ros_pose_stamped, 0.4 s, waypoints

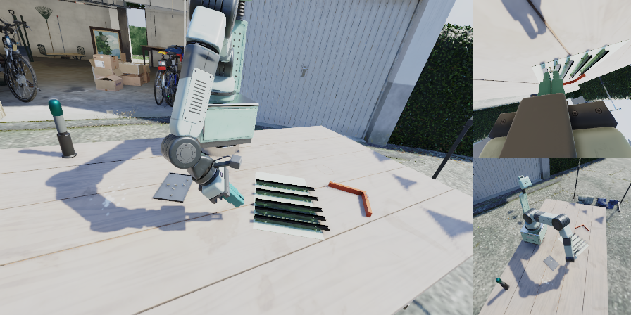R 457 -128 67, 11 68 -73, -92 35 19, 5. Camera 861 -372 451, -77 43 -47, 43 90 11
pose: {position: {x: 0.4567, y: -0.1278, z: 0.0665}, orientation: {x: -0.496, y: 0.786, z: 0.277, w: 0.245}}
gripper: {position: 0.0054}

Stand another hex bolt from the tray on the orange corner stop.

pose: {position: {x: 0.5387, y: 0.0108, z: 0.0711}, orientation: {x: -0.510, y: 0.718, z: 0.340, w: 0.329}}
gripper: {position: 0.0060}
